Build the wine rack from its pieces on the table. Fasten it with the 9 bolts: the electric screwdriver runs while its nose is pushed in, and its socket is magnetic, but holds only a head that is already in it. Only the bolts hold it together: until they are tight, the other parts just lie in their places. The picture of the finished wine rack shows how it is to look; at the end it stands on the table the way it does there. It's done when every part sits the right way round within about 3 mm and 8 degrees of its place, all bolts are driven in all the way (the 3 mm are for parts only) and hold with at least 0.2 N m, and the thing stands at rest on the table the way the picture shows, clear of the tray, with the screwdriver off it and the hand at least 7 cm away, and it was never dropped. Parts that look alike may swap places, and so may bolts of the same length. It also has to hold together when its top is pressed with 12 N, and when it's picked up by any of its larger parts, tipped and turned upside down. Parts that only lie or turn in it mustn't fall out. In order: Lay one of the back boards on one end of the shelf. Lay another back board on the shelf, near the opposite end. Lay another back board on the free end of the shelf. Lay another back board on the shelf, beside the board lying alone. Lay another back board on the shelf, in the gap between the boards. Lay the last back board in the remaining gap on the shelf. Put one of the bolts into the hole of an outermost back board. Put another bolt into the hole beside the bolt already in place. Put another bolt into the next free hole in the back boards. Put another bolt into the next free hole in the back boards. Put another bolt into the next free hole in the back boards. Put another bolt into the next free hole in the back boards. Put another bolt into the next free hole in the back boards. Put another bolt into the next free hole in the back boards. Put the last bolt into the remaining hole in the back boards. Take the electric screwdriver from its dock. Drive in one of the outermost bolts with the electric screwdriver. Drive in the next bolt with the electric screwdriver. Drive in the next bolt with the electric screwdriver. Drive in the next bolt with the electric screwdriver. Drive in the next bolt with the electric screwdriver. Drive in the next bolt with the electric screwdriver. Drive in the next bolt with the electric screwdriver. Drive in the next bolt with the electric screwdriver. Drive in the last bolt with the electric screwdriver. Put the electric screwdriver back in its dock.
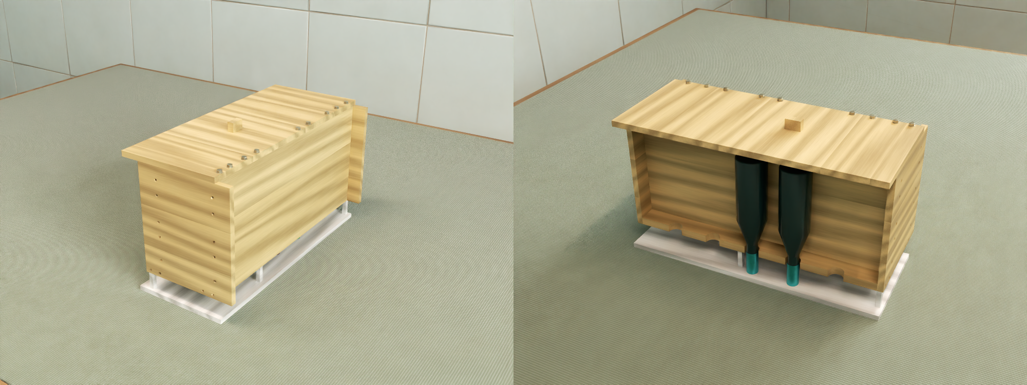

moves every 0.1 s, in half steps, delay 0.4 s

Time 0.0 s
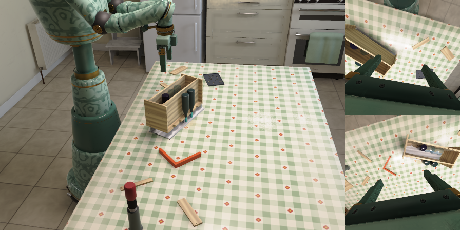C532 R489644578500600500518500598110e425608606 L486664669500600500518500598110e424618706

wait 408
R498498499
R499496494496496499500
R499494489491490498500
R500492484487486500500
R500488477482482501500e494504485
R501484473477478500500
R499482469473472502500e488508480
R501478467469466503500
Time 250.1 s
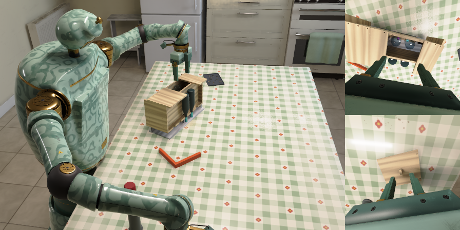C532 R497723409500600500514500401035e428650418 L504680624500600500557500582084e457645675

R500530503
R499522502
hold
hold
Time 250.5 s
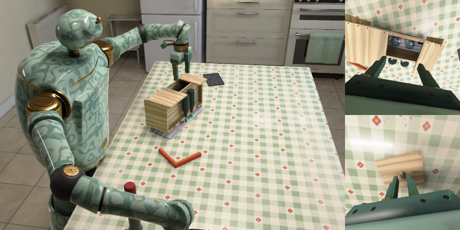C532 R497731410500600500514501401021e429654420 L504680624500600500557500582084e457645675

R500500500498500499486
R500500500
R499500502500500500500
R497498500500500500497
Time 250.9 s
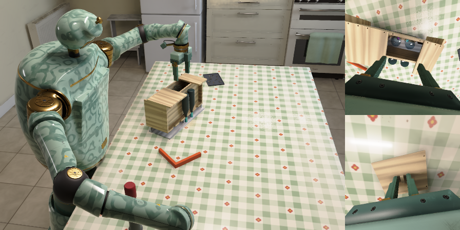C532 R497734410500600500514501401021e430655420 L504680624500600500557500582084e457645675

hold
R500498500
hold
hold
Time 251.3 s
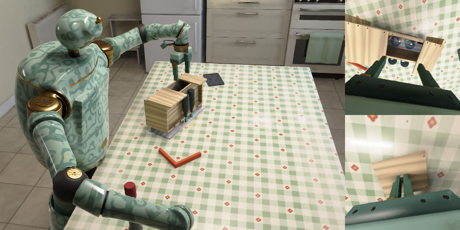C532 R497735410500600500514500401007e429655420 L504680624500600500557500582084e457645675

hold
hold
hold
hold
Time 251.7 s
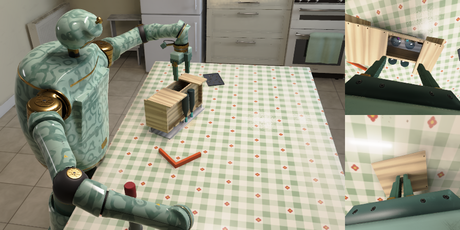C532 R497734410500600500514500401007e430655420 L504680624500600500557500582084e457645675

R498496499
R499476502500506500500e497482495
R499452504500514500500
R496438512501526498500
R491436521503540500500
R488436528503556500500
R487434536503568500500
R486432540504574501500
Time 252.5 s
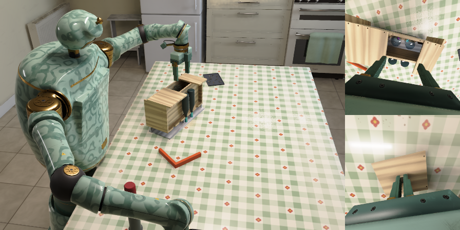C532 R497726412501600500503500400007e427650418 L504680624500600500557500582084e457645675

R485432544504574501500
R485432544503574502500
R486432543503574502500
R486434543504574501500
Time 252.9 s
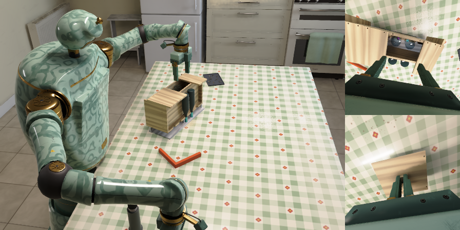C532 R495712419502600502457502410007e422645416 L504680624500600500557500582084e457645675

R485436542504572501500
R486440537503568502500
R487446536503564502500
R486444543506562502500
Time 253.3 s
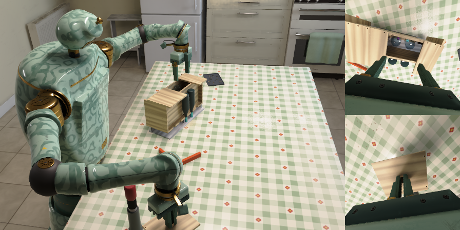C532 R492698428503600503416504446007e419642414 L504680624500600500557500582084e457645675

R482442552506564502500
R481454559505566504500e505484504
R481470559505564504500
R482482552503556502500
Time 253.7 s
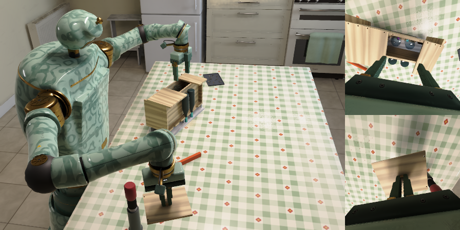C532 R489685436503600504400504493007e418639414 L504680624500600500557500582084e457645675

R485488544503546502500 L500500500
R490490535503534502500
R492494527503524502500
R494496513503514500500
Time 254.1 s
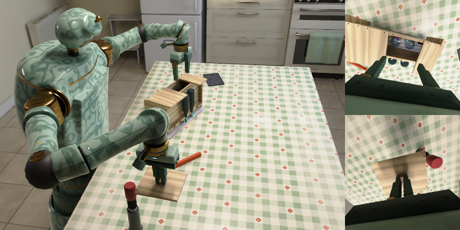C532 R485678448504600505408502539007e419637415 L504680624500600500557500582084e456645675

hold
R500498500500500500500
hold
hold
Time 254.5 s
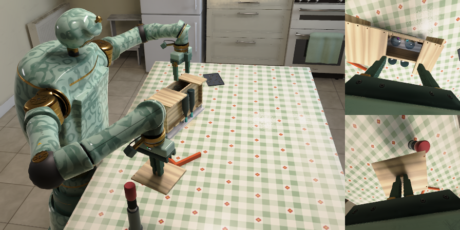C532 R484677454504600506418500557007e420637415 L504680624500600500557500582084e456645675

B500501500
B500505500
B500511500
B500516500
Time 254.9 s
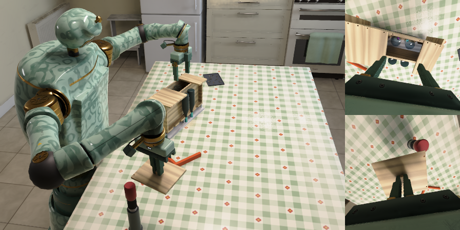C532 R484677454504600506418500557007e420637415 L504680624500600500557500582084e456645675

B500521500
B500526500
B500531500
B499536500
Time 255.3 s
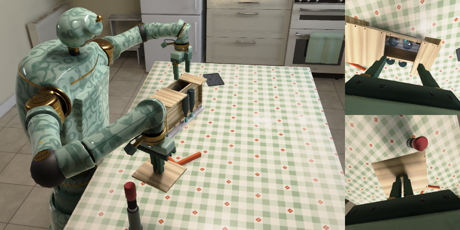C532 R485677458504600506418500557007e421637419 L505680628500600500557500582084e457645679

B499541500
B500544500
R499498502 B500548500
B500552500
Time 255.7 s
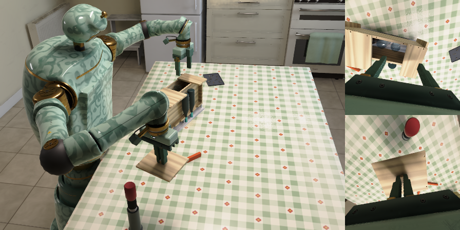C532 R487677471504600506418500557007e423637432 L508680641500600500557500582084e460645692

B500555500
B499557501
B499559501
B500561500
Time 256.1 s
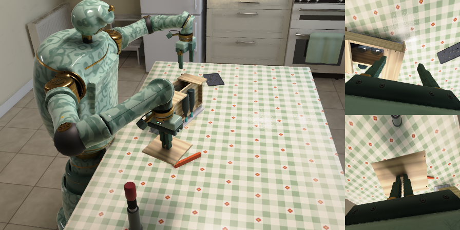C532 R491677491504600506418500557007e427637453 L512680661500600500557500582084e463645712

B500563500
B499564500
B499564500
B499563500
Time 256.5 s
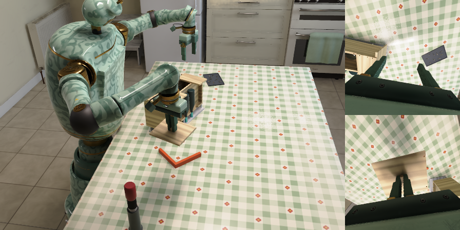C532 R495676517504600506417500556007e432637478 L516680686500600500556500583084e468645737

B500563500
B500562500
B499561500
B499559501
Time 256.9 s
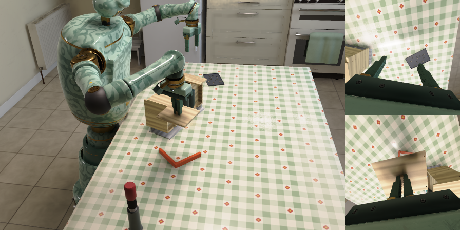C532 R501676544504600506417500556007e437637505 L521680714500600500556500583084e473645765

B500557500
B500554500
B499550500
B499547500
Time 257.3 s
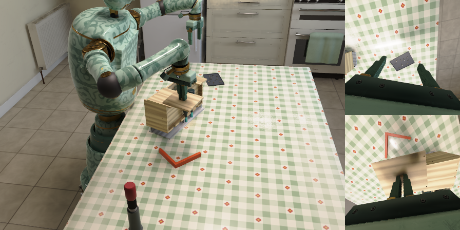C532 R505676571504600506417500556007e442637531 L526680740500600500556500583084e478645791

B500544500
B500539500
B500535500
B500530501
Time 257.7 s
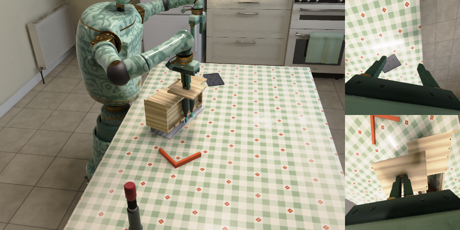C532 R509676592504600506417500556007e446637553 L530680762500600500556500583084e482645813

B500525500
B500520500
B500515500
B500509500
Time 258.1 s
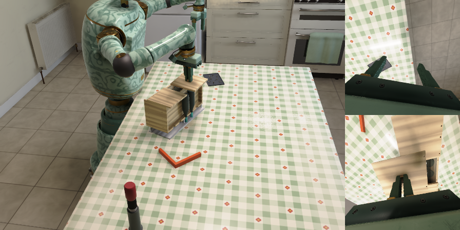C532 R513676608504600506417500556007e449637568 L533680777500600500556500583084e485645828

hold
hold
hold
hold
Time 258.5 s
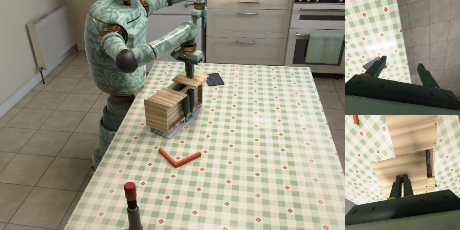C532 R514676614504600506417500556007e450637575 L534680784500600500556500583084e486645835

hold
hold
hold
hold
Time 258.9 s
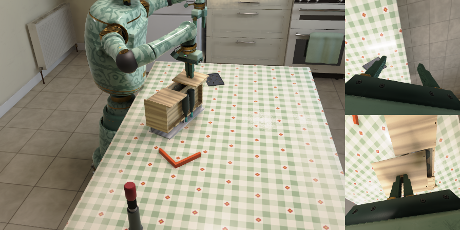C532 R514676614504600506417500556007e450637575 L534680784500600500556500583084e486645835

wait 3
R500506500
R503520500
R506532499
R506538499
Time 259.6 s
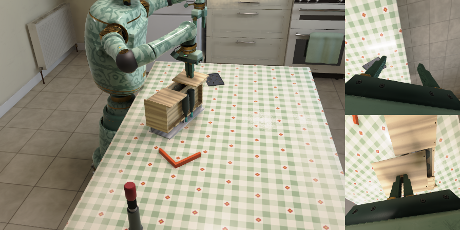C532 R514676614504600506417500556007e450637575 L534680784500600500556500583084e486645835

R506536499
R503530500
R500520500
R500508500
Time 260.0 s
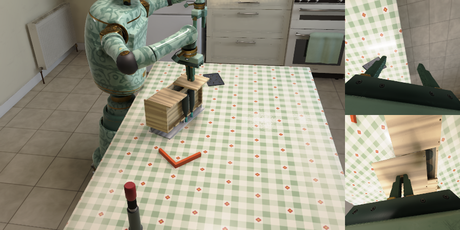C532 R515683614504600506417500556007e451640575 L534680784500600500556500583084e486645835

hold
hold
hold
hold
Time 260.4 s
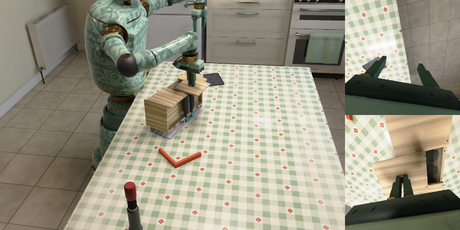C532 R516688614504600506417500556007e451642575 L534680784500600500556500583084e486645835

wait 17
R493500505
R480500515
R470500522
R466500527
R468500528
R469500526
R471502523500502503500
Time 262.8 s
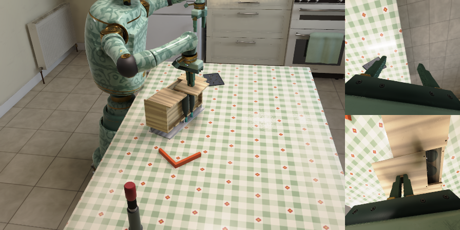C532 R513688616504600506417500556007e449642575 L534680784500600500556500583084e486645835

R479506517
R488510508
R493510502
R497506498
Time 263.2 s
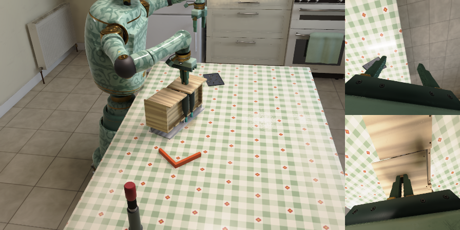C532 R506688622504600506418500557007e448643574 L534680784500600500556500583084e486645835

hold
R498502499499500502500
R498504499496500502500
R498504499496500502500
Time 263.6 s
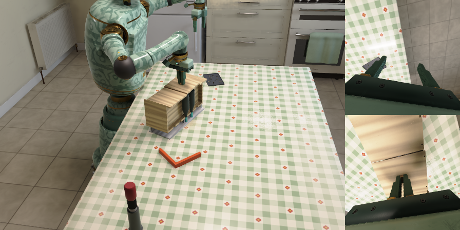C532 R504690623503600506418499557007e447644574 L534680784500600500556500583084e486645835

R498502499496500502500
R497502500495500503500
R499502502
R500502500496500502500
